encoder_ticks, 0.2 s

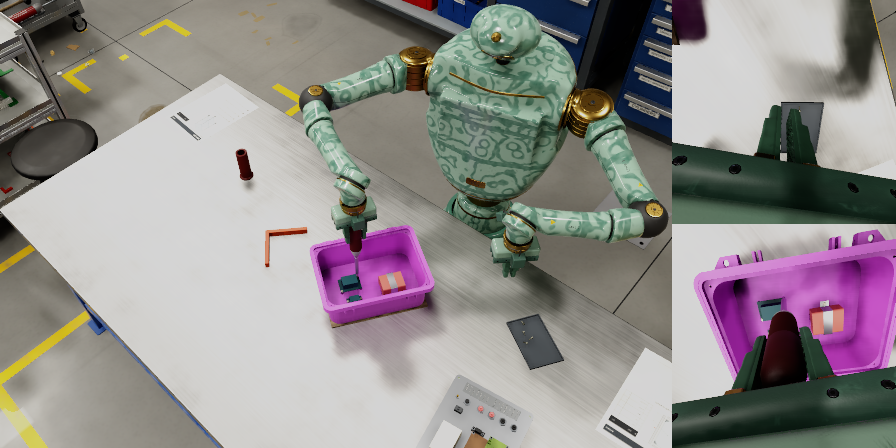R joints 101 41 -99 93 123 -100 38, 521 -215 208, 0 0 -100, -71 70 0, 35. L joints 78 46 -79 115 115 -114 136, 430 189 170, -1 0 -100, -50 87 0, 8. Torso joints 323. Base. Camera 1448 301 1521, -55 -34 -76, -47 88 -6
3194,2511,920,3109,3446,916,2477,35,2941,2567,1153,3357,3354,747,3591,8,323,0,0,2048

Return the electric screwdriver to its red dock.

3239,2510,923,3109,3500,875,2494,22,2939,2567,1153,3356,3353,748,3590,9,323,0,0,2048
